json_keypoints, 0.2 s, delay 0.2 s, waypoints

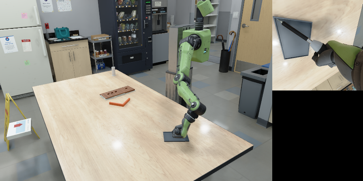R 328 -697 69, -80 -47 -37, 55 -32 -77, 0, tips 35 64 103, 20 38 67, 6 37 66, -10 35 60. Base. Camera 945 -1498 778, -68 62 -40, 68 73 -4
{"arm": {"points": [423.7, -640.8, 113.8, 322.1, -694.1, 77.2, 333.1, -700.5, 61.7], "thumb": [35.2, 64.3, 102.7], "index": [19.9, 38.1, 67.1], "middle": [5.6, 37.3, 66.4], "ring": [-9.6, 35.4, 59.6]}, "base": [0.0, 0.0, 0.000]}

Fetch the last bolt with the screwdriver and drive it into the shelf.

{"arm": {"points": [421.4, -636.4, 117.2, 320.5, -689.9, 79.1, 331.6, -696.3, 63.8], "thumb": [34.7, 65.2, 101.5], "index": [20.6, 44.1, 57.7], "middle": [4.9, 47.3, 59.4], "ring": [-10.6, 44.4, 53.6]}, "base": [0.0, 0.0, 0.001]}
